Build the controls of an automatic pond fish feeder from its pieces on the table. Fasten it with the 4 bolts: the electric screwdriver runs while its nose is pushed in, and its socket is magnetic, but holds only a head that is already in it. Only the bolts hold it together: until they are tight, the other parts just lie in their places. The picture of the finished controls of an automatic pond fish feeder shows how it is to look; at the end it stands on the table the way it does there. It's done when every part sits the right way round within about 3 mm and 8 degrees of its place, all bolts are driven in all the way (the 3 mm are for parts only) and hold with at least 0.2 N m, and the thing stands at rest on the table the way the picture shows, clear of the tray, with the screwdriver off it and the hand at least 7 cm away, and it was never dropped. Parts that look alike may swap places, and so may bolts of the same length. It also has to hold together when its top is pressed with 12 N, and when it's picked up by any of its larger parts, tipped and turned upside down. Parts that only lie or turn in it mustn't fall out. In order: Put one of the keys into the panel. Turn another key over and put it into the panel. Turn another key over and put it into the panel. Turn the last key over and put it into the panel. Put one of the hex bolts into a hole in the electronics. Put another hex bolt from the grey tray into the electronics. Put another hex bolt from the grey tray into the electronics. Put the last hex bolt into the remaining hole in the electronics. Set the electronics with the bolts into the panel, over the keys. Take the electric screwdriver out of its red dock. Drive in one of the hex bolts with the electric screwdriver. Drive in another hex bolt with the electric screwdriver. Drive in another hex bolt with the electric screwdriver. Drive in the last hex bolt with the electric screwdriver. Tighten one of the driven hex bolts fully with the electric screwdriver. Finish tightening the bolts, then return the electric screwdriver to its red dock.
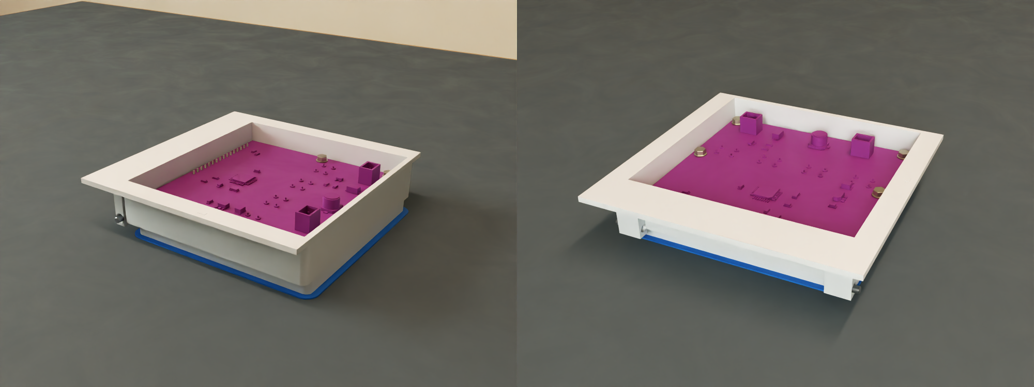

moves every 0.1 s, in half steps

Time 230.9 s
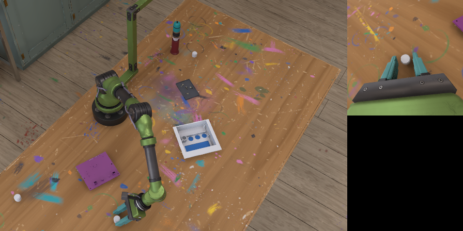C554 R467909417431570484478500597041e487829491

R500510500500524500478
R500506500500512500500
hold
hold
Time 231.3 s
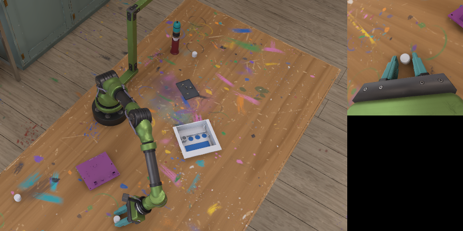C554 R467910417430570490485500599032e487835489

hold
hold
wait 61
R500498500
R500488502500502498500
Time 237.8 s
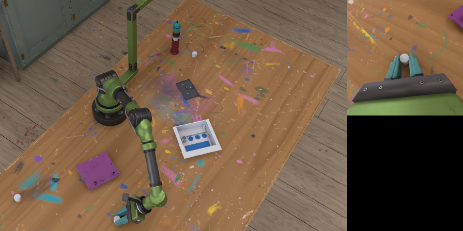C554 R467910417430571490485500599025e487835489

R501478504501506496500
R512474510502518490500
R525478519501534482500
R536484527499546475500
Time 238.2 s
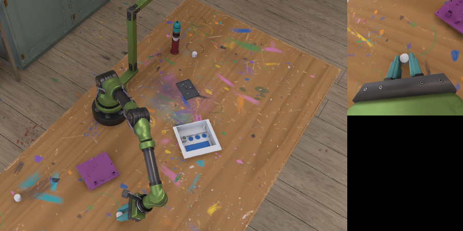C554 R471905420437577502504500600025e485834488

R543488529497550471500
R545490531496552469500
R542492535492554470500
R544498537487554471500
